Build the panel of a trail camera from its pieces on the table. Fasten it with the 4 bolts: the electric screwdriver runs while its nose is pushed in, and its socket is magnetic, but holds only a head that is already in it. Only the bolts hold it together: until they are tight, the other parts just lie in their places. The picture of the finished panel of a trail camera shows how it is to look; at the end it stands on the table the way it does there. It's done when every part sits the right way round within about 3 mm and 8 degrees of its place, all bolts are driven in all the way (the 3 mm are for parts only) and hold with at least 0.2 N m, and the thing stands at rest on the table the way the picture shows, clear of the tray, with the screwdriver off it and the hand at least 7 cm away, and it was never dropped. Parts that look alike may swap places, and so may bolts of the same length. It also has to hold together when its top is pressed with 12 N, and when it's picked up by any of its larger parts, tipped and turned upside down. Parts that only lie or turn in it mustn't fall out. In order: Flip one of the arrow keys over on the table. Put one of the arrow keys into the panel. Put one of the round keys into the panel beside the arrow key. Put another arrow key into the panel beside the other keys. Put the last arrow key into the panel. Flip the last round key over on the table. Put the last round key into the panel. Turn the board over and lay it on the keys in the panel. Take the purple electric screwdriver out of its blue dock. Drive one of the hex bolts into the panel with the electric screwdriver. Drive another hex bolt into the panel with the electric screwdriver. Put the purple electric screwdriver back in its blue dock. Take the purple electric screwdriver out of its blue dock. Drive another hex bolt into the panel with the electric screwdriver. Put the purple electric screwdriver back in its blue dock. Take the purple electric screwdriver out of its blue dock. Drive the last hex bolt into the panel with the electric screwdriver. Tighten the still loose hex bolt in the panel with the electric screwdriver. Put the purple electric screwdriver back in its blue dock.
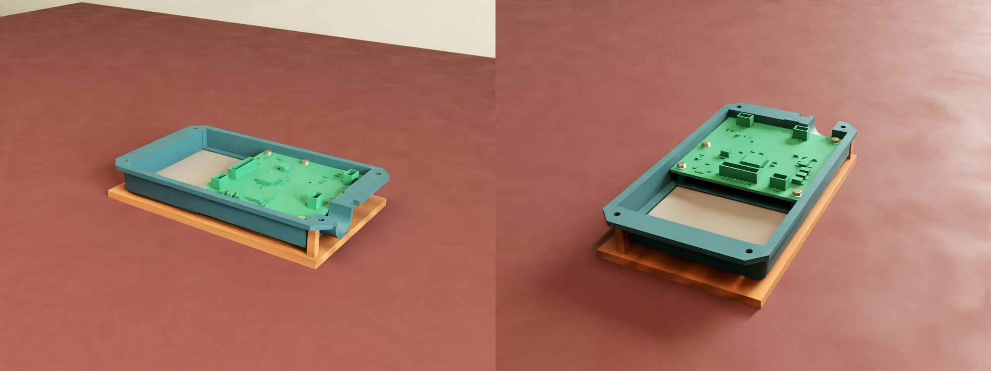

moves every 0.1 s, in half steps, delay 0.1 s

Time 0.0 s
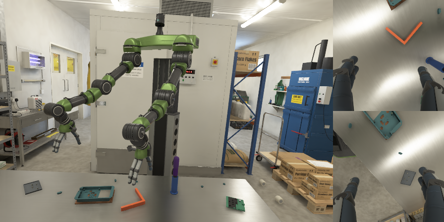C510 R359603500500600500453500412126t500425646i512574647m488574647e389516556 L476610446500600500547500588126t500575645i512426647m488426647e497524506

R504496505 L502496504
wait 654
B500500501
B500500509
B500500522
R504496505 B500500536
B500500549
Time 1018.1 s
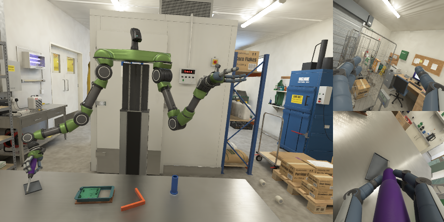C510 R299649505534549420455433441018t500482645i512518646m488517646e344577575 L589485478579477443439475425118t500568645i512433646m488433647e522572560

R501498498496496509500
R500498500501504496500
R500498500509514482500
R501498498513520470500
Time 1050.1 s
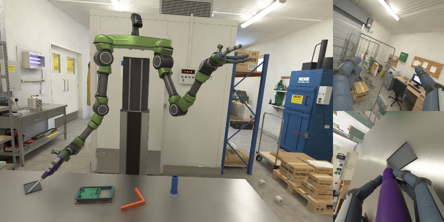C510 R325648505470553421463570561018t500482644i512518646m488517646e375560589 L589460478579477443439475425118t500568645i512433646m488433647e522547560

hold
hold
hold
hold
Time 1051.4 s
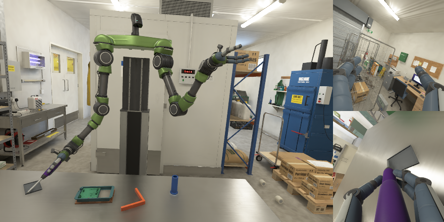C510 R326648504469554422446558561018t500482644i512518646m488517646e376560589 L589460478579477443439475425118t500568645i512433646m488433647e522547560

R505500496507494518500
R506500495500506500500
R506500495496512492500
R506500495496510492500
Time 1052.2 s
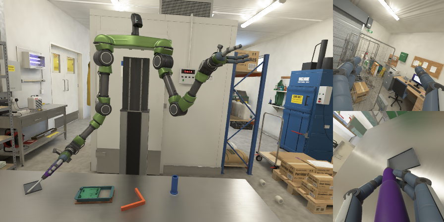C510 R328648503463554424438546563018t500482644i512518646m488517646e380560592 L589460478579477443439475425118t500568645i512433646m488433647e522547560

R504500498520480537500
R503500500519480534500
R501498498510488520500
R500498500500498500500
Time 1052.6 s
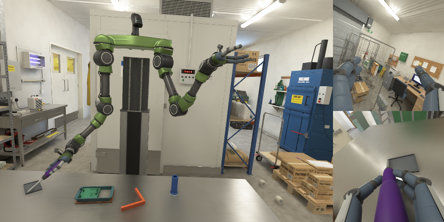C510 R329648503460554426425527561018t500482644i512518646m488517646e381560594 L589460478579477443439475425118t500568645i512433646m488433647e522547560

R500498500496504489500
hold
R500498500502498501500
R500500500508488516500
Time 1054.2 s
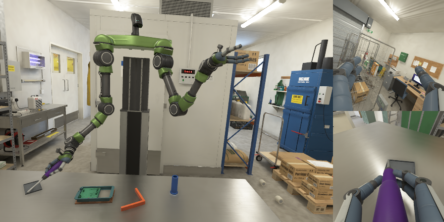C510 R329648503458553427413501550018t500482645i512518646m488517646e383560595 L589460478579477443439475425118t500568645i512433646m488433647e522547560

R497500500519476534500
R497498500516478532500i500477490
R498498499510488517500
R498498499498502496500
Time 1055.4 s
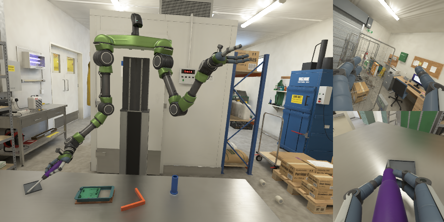C510 R329648503459553426415507552018t500482645i512518646m488517646e383560595 L589460478579477443439475425118t500568645i512433646m488433647e522547560

R498494509
R504492515
R509492524498502499500
R515490534498502496500
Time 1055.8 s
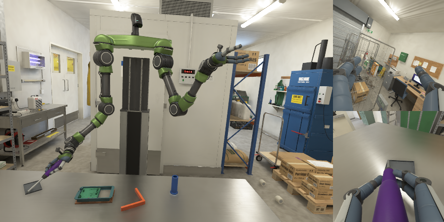C510 R329647504459553426415507552018t500482645i512518646m488517646e383560596 L589460477579477443439475425118t500568645i512433646m488433647e522547560

R510486537496504495500
R500484537
R487482530
R479482524
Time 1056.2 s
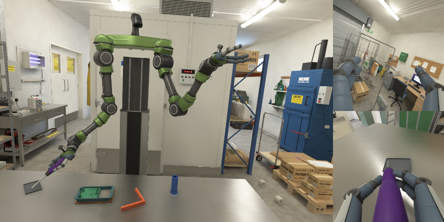C510 R330645509459553426416510554018t500482645i512518646m488517646e388559599 L589460478579477443439475425118t500568645i512433646m488433647e522547560

R481486516
R486490509
hold
hold
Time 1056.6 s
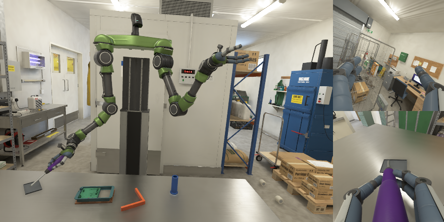C510 R327643512459553426416510554018t500482645i512518646m488517646e390559599 L589460478579477443439475425118t500568645i512433646m488433647e522547560

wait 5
Rt500527486
hold
hold
hold
hold
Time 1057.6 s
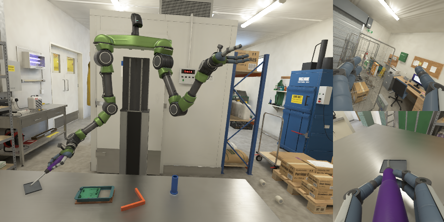C510 R327643512459553426416510554018t500482645i512518646m488517646e390559599 L589460478579477443439475425118t500568645i512433646m488433647e522547560

hold
hold
hold
hold
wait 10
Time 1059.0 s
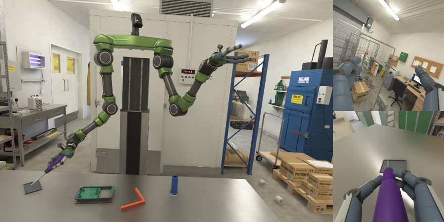C510 R327643512459553426416510554018t500482645i512518646m488517646e390559599 L589460478579477443439475425118t500568645i512433646m488433647e522547560

hold
hold
hold
hold
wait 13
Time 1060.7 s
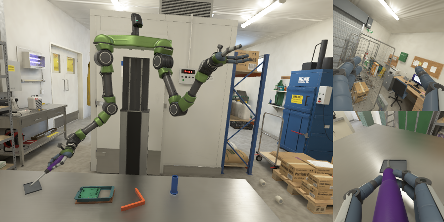C510 R327643512459553426416510554018t500482645i512518646m488517646e390559599 L589460478579477443439475425118t500568645i512433646m488433647e522547560

hold
hold
hold
hold
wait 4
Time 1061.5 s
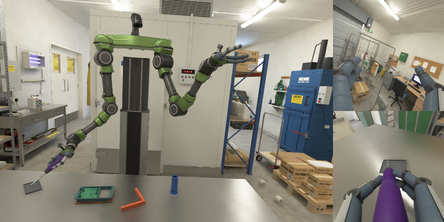C510 R327643512459553426416510554018t500482645i512518646m488517646e390559599 L589460478579477443439475425118t500568645i512433646m488433647e522547560

hold
hold
hold
hold
hold
hold
Ri500477491
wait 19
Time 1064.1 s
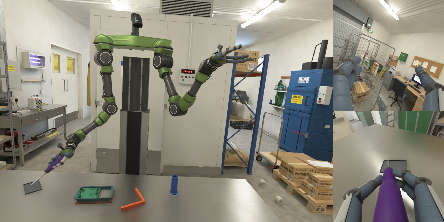C510 R327643512459553426416510554018t500482645i512518646m488517646e390559599 L589460478579477443439475425118t500568645i512433646m488433647e522547560

hold
hold
hold
hold
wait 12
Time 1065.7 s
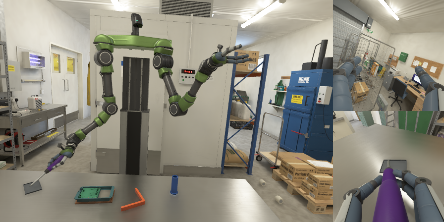C510 R327643512459553426416510554018t500482645i512518646m488517646e390559599 L589460478579477443439475425118t500568645i512433646m488433647e522547560

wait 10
Rt500528486
hold
hold
hold
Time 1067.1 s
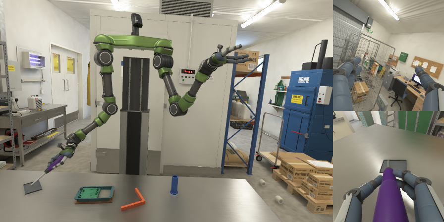C510 R327643512459553426416510554018t500482645i512518646m488517646e390559599 L589460478579477443439475425118t500568645i512433646m488433647e522547560

hold
hold
hold
hold
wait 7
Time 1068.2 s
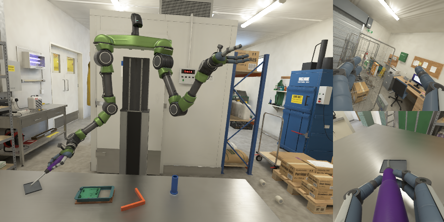C510 R327643512459553426416510554018t500482645i512518646m488517646e390559599 L589460478579477443439475425118t500568645i512433646m488433647e522547560

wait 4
R498496503 L503496502
R496490502 L509490502
R488480503 L520478500
R475466506 L534464498
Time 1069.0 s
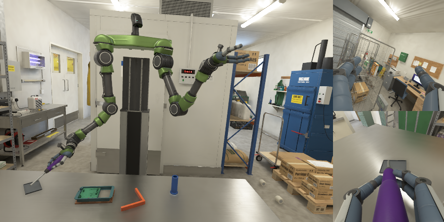C510 R327643512459553426416510554018t500482645i512518646m488517646e390559599 L590459477579477443439475425118t500568645i512433646m488433647e522546560

R457450508 L550450497
R440434510 L561436495
R432430511 L562432497
R432434511 L558436496
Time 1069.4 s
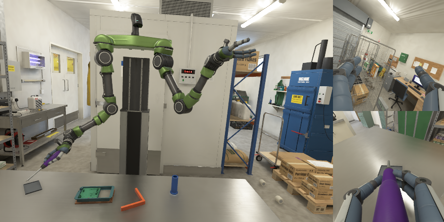C510 R320635513459553426416510554018t500482645i512518646m488517646e391559598 L598451476579477443439475425118t500568645i512433646m488433647e529541556

R443450510 L545448496
R457464508 L531462498
R474478505 L517476500
R485488504
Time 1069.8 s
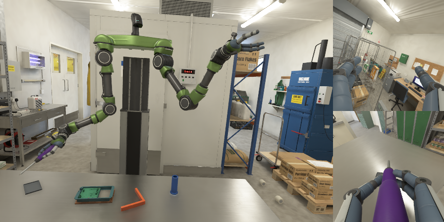C510 R311627514459553426416510554018t500482645i512518646m488517646e389559596 L606443475579477443439475425118t500568645i512433646m488433647e538534552

hold
hold
hold
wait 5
R501496498500498503500
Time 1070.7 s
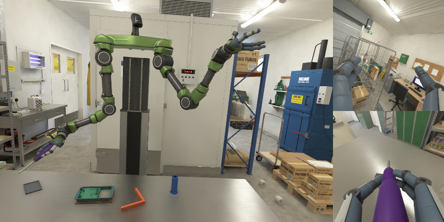C510 R310626514459553426416510554018t500482645i512518646m488517646e388559596 L607443475579477443439475425118t500568645i512433646m488433647e539533551

R505492494501494506500
R511484486505484514500
R518478476507476520500
R526470465510464530500
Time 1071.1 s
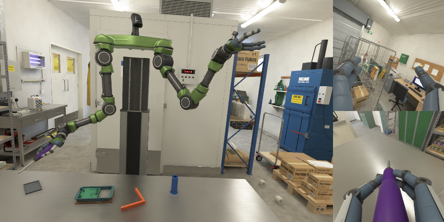C510 R311624511461552424413504548018t500482645i512518646m488517646e388559596 L607443475579477443439475425118t500568645i512433646m488433647e539533551

R533466452512454537500
R541462446512446544500
R549462442512442547500
R556462442511440548500
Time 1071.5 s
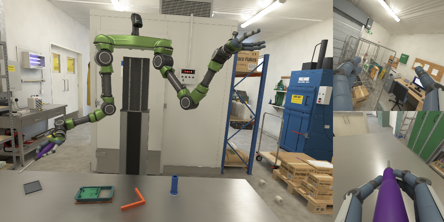C510 R317619504469550419405484526018t500482645i512518646m488517646e387559596 L607443475579477443439475425118t500568645i512433646m488433647e539533551

R559464444511438548500
R562466447510436547500
R564468451508436546500
R565472453506436545500
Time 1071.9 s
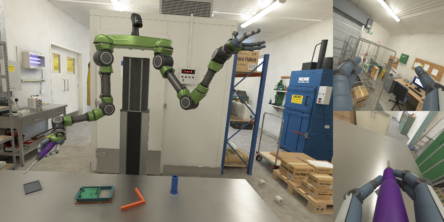C510 R327614494485548414410457492018t500482645i512518646m488517646e384560596 L607443475579477443439475425118t500568645i512433646m488433647e539533551

R566478455505434544500
R567482457503434542500
R569486461503432542500
R571490465504432541500
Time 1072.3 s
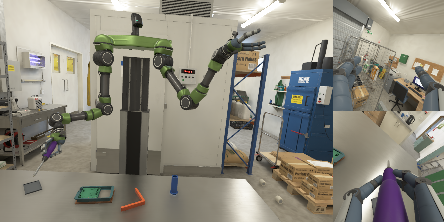C510 R339611487505549413433437461018t500482645i512518646m488517646e381560594 L607443475579477443439475425118t500568645i512433646m488433647e539533551

R570490470504432541500
R572492474503430540500
R571496478504430538500
R570498483502430537500
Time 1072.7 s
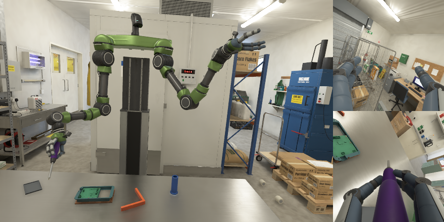C510 R351610482526554420468427440018t500482645i512518646m488517646e378560590 L607443475579477443439475425118t500568645i512433646m488433647e539533551

R570502487502430537500
R567502490504430535500
R566504492504430535500
R562506494504428535500i500477490
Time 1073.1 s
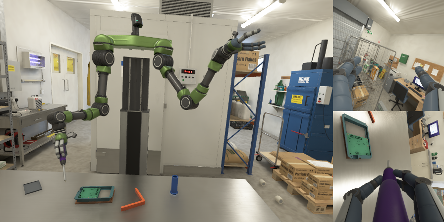C510 R363611480542563435510425434018t500482645i512518646m488517646e376560585 L607443475579477443439475425118t500568645i512433646m488433647e539533551

R558506496504428535500 L498496503
R556508499505428536500
R554508498506430535500
R553510500506430535500
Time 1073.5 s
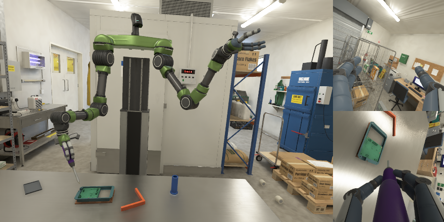C510 R374613479551574456549433445018t500482645i512518646m488517646e375559579 L607443475579477443439475425118t500568645i512433646m488433647e539532551

R550512500506430535500
R546512502506430535500
R543512502508430536500
R542510501508430536500
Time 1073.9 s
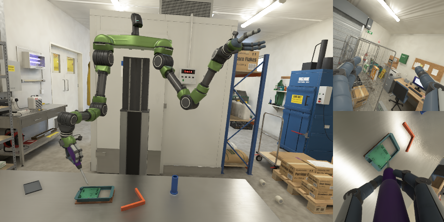C510 R382615480548585479579447469018t500482645i512518646m488517646e377558573 L607443475579477443439475425118t500568645i512433646m488433647e539532551

R540510500508430536500
R538508499510430537500
R537506498508432539500
R536504495510432540500
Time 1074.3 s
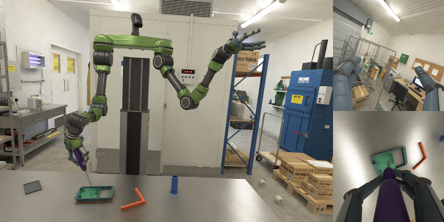C510 R388618480533594500594467502018t500482645i512518646m488517646e380557567 L607443475579477443439475425118t500568645i512433646m488433647e539532551

R536502492510434540500
R537502490510434543500
R538502489510436543500
R538504489509440542500
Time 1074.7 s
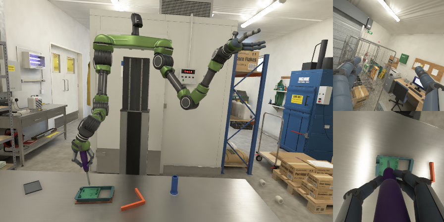C510 R394619479507599514592488536018t500482645i512518646m488517646e385555562 L607443475579477443439475425118t500568645i512433646m488433647e539532551

R533508490508448539500
R525514494506458532500
R517516498505468524500
R509516502502480514500
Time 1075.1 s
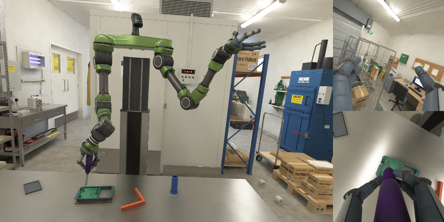C510 R399621477482597517579504561018t500482645i512518646m488517646e391553558 L607443475579477443439475425118t500568645i512433646m488433647e539532551

R503514502
R500508503500496503500
R498504503500498500500
hold
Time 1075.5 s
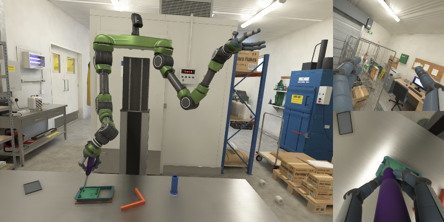C510 R399623477476596517575507566018t500482645i512518646m488517646e393553558 L607443475579477443439475425118t500568645i512433646m488433647e539532551

hold
hold
hold
hold
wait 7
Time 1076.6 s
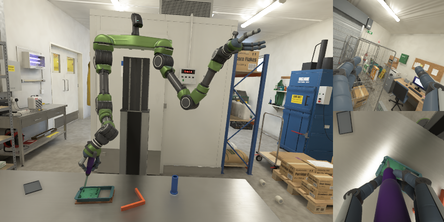C510 R399623477476596516574507566018t500482645i512518646m488517646e393553558 L607443475579477443439475425118t500568645i512433646m488433647e539532551

hold
hold
hold
hold
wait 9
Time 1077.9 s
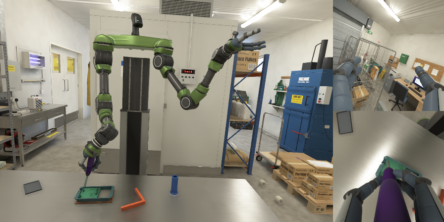C510 R399623477476596516574507566018t500482645i512518646m488517646e393553558 L607443475579477443439475425118t500568645i512433646m488433647e539532551

hold
hold
hold
hold
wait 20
